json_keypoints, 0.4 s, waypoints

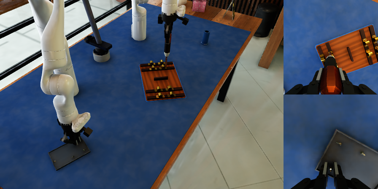R 322 -543 788, 0 0 -100, 11 -99 0, 11. L 388 115 970, 4 0 -100, 34 -94 1, 30. Camera 875 -877 1617, -40 60 -70, 83 55 0
{"right": {"points": [322.4, -543.0, 908.2, 320.7, -527.5, 788.2, 324.1, -558.2, 788.2]}, "left": {"points": [383.0, 114.2, 1089.7, 396.5, 91.0, 970.0, 379.4, 138.3, 969.5]}}

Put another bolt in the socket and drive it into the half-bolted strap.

{"right": {"points": [322.9, -542.9, 907.1, 320.8, -527.8, 787.1, 324.3, -558.6, 787.2]}, "left": {"points": [382.9, 114.3, 1088.0, 391.4, 105.2, 968.2, 384.5, 124.3, 968.0]}}
